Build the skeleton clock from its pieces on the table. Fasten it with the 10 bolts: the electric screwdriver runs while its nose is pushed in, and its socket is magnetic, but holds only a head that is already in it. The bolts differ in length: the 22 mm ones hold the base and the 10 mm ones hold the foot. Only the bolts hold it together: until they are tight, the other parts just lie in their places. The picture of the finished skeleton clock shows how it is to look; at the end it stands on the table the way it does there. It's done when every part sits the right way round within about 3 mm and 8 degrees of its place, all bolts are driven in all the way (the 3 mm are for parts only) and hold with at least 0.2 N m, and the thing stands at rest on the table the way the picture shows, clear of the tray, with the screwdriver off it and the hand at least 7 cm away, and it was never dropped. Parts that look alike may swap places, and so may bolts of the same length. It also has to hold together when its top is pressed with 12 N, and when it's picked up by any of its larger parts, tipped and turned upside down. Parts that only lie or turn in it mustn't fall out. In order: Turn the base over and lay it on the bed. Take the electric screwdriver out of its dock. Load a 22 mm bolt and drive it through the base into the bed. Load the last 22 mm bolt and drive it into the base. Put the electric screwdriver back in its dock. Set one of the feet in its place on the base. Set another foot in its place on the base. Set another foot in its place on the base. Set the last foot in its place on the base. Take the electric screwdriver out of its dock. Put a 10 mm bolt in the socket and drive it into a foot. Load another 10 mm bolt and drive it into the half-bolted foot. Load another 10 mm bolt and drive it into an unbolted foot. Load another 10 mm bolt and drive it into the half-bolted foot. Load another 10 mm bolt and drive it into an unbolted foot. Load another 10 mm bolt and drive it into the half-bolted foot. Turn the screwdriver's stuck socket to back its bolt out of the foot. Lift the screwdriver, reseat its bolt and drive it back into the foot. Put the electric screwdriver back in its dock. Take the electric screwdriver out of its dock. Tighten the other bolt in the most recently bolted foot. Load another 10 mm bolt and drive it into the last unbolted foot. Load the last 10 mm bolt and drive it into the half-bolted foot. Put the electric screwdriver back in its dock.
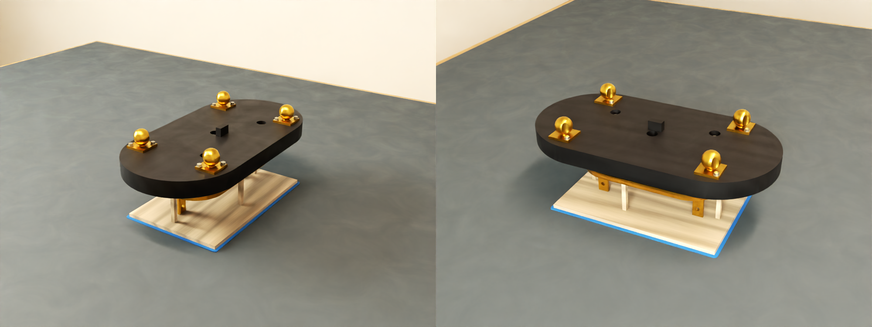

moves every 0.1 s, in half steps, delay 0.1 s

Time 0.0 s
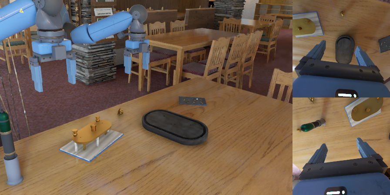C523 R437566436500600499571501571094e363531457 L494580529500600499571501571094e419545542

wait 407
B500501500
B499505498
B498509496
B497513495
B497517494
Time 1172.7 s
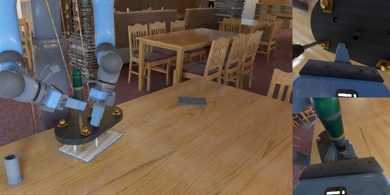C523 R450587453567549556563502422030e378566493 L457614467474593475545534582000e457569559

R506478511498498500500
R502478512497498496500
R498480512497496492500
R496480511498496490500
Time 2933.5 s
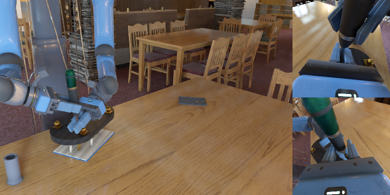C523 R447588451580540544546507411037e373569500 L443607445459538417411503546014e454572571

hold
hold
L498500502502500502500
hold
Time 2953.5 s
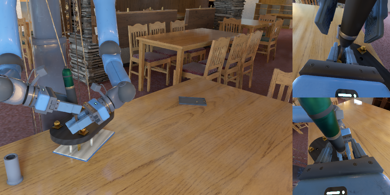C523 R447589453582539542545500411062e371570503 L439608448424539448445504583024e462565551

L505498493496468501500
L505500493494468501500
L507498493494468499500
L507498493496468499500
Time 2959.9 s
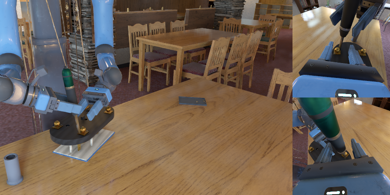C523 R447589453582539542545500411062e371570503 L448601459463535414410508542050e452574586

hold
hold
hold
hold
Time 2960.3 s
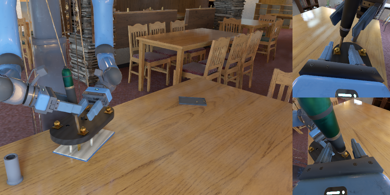C523 R447589453582539542545500411062e371570503 L448601459463535414410508542050e452574586

hold
hold
hold
hold
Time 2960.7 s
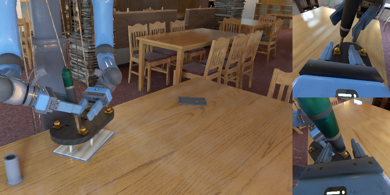C523 R447589453582539542545500411062e371570503 L448601459463535414410508542050e452574586

hold
hold
hold
hold
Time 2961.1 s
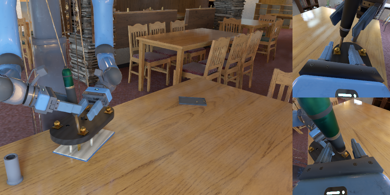C523 R447589453582539542545500411062e371570503 L448601459463535414410508542050e452574586

hold
hold
hold
hold
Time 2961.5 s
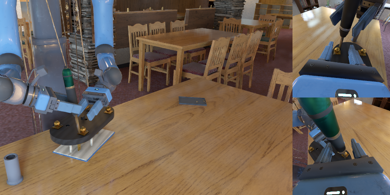C523 R447589453582539542545500411062e371570503 L448601459463535414410508542050e452574586

hold
hold
hold
hold
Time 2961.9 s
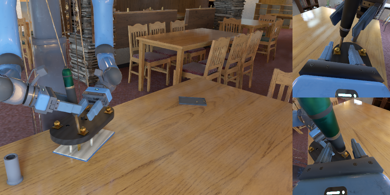C523 R447589453582539542545500411062e371570503 L448601459463535414410508542050e452574586

hold
hold
hold
hold
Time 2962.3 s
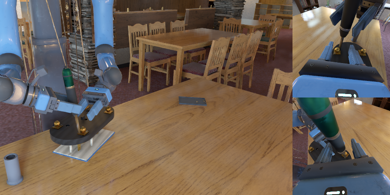C523 R447589453582539542545500411062e371570503 L448601459463535414410508542050e452574586

hold
hold
hold
hold
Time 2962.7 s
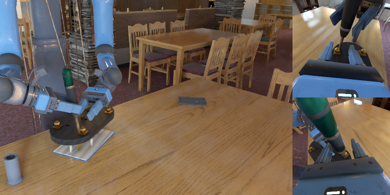C523 R447589453582539542545500411062e371570503 L448601459463535414410508542050e452574586

hold
hold
hold
hold
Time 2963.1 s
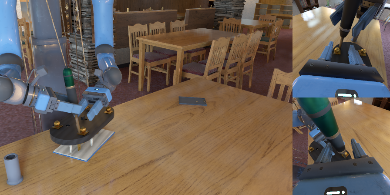C523 R447589453582539542545500411062e371570503 L448601459463535414410508542050e452574586

hold
hold
hold
hold
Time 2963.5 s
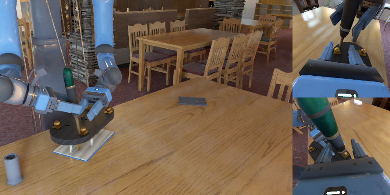C523 R447589453582539542545500411062e371570503 L448601459463535414410508542050e452574586

hold
hold
hold
hold
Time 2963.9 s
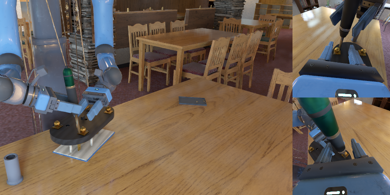C523 R447589453582539542545500411062e371570503 L448601459463535414410508542050e452574586

hold
hold
hold
hold
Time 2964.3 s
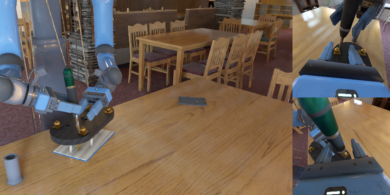C523 R447589453582539542545500411062e371570503 L448601459463535414410508542050e452574586

hold
hold
hold
hold
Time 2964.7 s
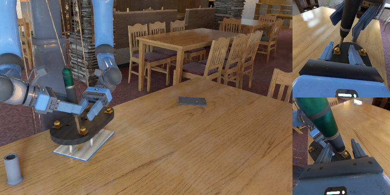C523 R447589453582539542545500411062e371570503 L448601459463535414410508542050e452574586

hold
hold
hold
hold
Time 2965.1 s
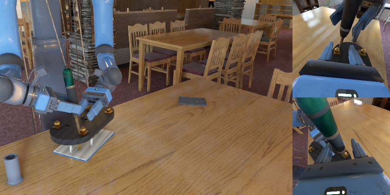C523 R447589453582539542545500411062e371570503 L448601459463535414410508542050e452574586

hold
hold
hold
hold
